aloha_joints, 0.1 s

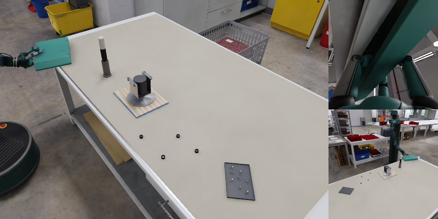R joints -90 10 47 -96 -47 120, 263 448 37, 71 60 37, -27 -25 93, 0, tips 0 -10 149, 6 4 149, -6 4 149. Torso joints 646. Base. Camera 1485 -555 813, -28 69 -67, 93 38 1
[-1.573, 0.174, 0.814, -1.681, -0.814, 2.099, 0.00, 0.000, -0.010, 0.149, 0.006, 0.004, 0.149, -0.006, 0.004, 0.149, 0.646, 0.000, 0.000, 0.000]

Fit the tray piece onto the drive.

[-1.570, 0.167, 0.837, -1.664, -0.808, 2.077, 0.18, 0.000, 0.015, 0.132, -0.023, -0.013, 0.121, 0.023, -0.013, 0.121, 0.645, 0.000, 0.000, 0.000]
